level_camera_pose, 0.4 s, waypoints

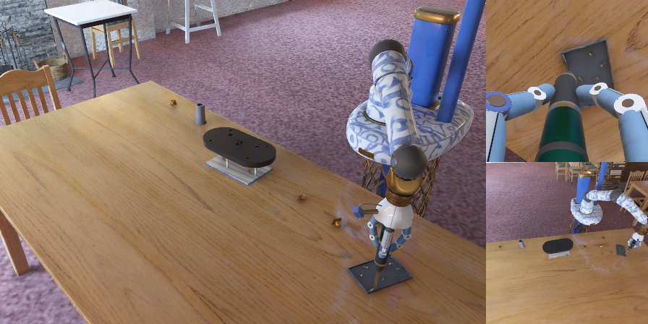R 352 778 818, -4 100 0, 42 2 91, 22, tips 0 -22 146, 16 9 146, -14 8 146. Base. Camera 933, 0 54 84, 100 0 0
R588695455496600500542502591022t500500500i500500500m500500500 B500500500

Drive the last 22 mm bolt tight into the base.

R589692455492600496542507590019t501531481i465476467m531480475
